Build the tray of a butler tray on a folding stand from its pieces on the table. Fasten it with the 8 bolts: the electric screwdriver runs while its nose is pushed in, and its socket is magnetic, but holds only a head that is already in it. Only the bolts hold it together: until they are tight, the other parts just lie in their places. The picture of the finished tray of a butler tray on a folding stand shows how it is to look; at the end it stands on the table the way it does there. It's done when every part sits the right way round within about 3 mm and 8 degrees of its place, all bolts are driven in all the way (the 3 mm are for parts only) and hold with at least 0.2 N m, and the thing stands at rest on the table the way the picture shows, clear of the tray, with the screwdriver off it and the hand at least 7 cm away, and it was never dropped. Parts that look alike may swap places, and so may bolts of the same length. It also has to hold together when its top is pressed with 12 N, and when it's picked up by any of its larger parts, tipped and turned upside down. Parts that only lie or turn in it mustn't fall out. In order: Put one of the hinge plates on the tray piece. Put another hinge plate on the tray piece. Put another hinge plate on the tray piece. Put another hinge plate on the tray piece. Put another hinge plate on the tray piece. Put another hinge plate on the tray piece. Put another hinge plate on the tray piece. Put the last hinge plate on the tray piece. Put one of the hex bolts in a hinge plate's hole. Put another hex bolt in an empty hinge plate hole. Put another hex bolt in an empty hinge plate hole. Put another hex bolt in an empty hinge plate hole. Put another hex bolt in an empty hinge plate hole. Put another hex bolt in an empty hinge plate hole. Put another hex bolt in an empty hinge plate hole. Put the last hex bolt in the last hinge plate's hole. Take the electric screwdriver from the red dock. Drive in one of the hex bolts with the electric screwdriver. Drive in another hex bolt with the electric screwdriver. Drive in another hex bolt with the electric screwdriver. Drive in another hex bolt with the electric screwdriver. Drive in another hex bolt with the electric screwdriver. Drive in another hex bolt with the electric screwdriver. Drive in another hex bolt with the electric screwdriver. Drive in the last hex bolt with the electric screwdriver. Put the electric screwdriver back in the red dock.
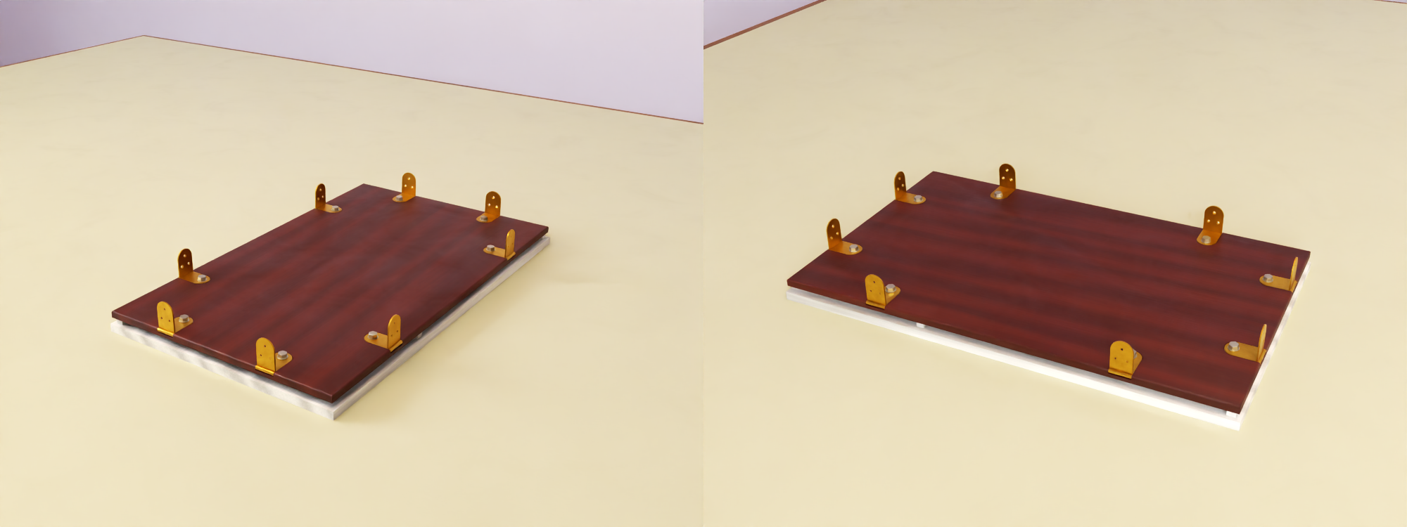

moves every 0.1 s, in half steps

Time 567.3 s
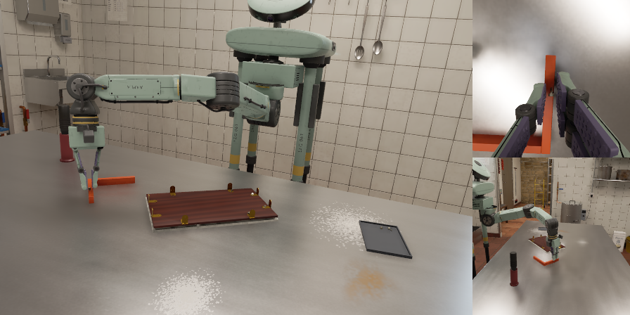C517 R410594467508598482410500456012e494530497

R496498506466500482504
R496500506464500483500
R498500505465500485500
R499500507467500484497
R498502505468500483500
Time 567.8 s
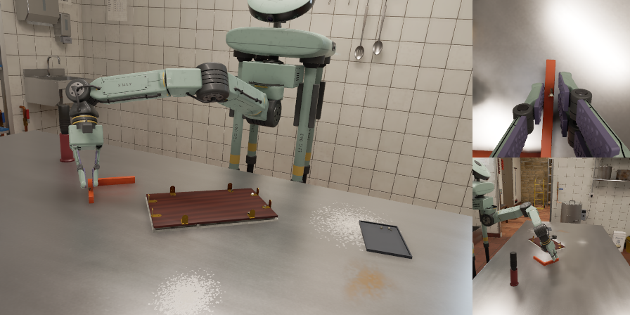C517 R410594469522585453410500456016e485526503

R496504506474500485500
R497502503481500491500
R498502501483500492500
R498502501481500491500
R498504505475500489500
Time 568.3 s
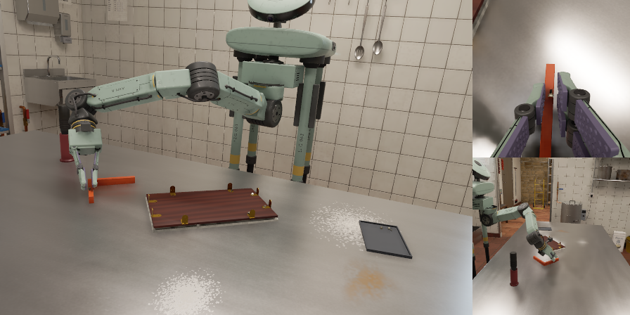C517 R409594469530572437410500457013e478527508

R496504506469500485500
R496506506466500482500
R496506506466500482500
R499506507466500482500
R497506508464500483500
